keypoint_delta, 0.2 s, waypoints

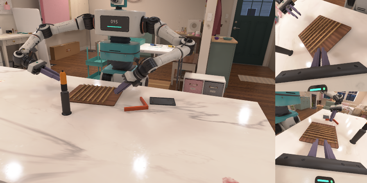R -459 397 1192, 90 44 -5, -6 0 -100, 25. L -99 431 1084, -66 69 31, 63 28 72, 6. Base. Camera 495, 1 37 93, 100 -4 0

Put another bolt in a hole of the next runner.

R500501500 L458510501464469488478474492
